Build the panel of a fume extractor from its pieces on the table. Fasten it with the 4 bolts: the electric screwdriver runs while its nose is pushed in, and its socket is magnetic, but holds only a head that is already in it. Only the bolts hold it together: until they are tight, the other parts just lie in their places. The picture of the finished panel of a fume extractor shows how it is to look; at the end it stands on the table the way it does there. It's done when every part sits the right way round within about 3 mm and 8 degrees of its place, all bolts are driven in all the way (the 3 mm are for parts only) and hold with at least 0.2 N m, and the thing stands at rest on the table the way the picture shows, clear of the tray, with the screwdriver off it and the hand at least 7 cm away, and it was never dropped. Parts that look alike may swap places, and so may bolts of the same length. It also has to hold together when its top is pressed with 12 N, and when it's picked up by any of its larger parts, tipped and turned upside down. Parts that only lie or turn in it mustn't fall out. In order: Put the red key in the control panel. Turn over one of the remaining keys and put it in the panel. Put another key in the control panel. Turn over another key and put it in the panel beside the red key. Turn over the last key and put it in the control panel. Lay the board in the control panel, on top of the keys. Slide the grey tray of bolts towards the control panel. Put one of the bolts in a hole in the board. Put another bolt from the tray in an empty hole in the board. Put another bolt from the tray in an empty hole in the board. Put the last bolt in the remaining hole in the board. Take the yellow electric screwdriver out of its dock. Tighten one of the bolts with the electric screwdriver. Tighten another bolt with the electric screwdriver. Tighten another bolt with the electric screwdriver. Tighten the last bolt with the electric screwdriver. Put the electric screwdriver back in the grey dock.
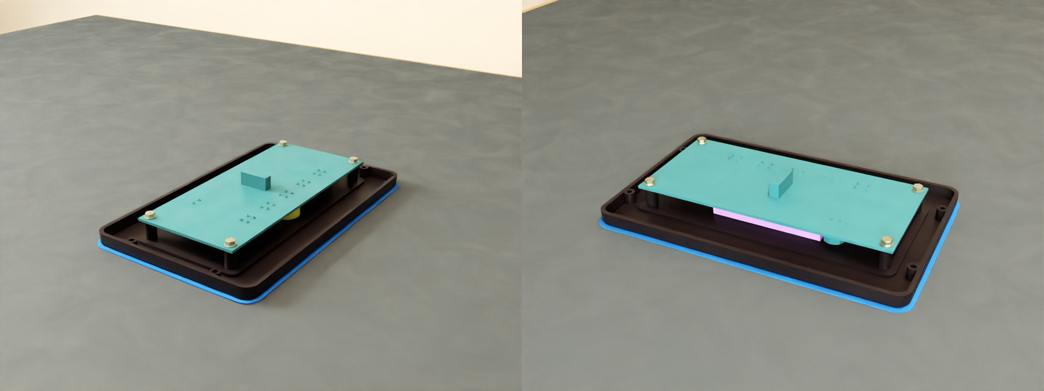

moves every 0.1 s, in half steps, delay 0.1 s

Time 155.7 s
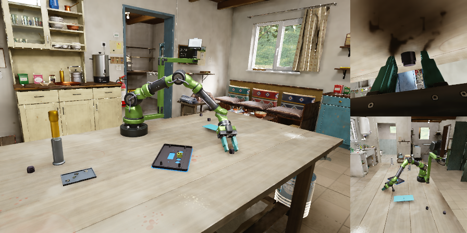C515 R577604494513567427598500518042e508517540

R500500500500500500460
R500500500500500500466
hold
hold
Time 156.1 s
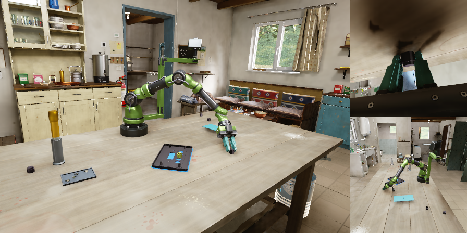C515 R577604494513567427598500518024e508517540

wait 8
R500498500
R500490500
R498476500
R496460501502500500500
R493454505509502502500
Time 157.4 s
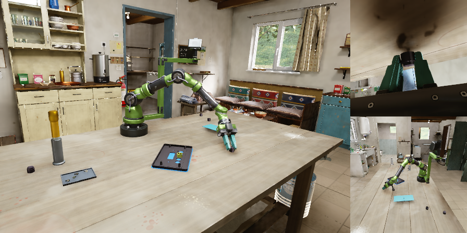C515 R577600494514567427598499518024e507515541

R490456512519502504500
R484470524530504506500e469472469
R476488535542506508500
R472498542551506508500
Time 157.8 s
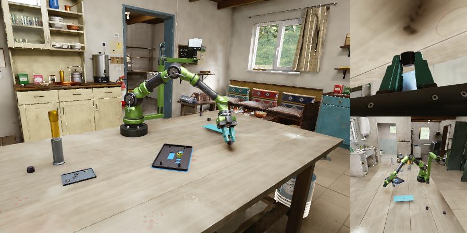C515 R574592498510579439599500516024e502509537

R470500545555506508500
R468502545556506507500
R466502545556506507500
R466502545556506507500
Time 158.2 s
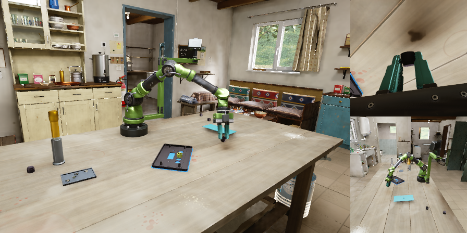C515 R567592507503597474599500511024e495506528

R466502545558506505500
R467502547558508505500
R467502547558508505500
R467502547556506505500e472532442
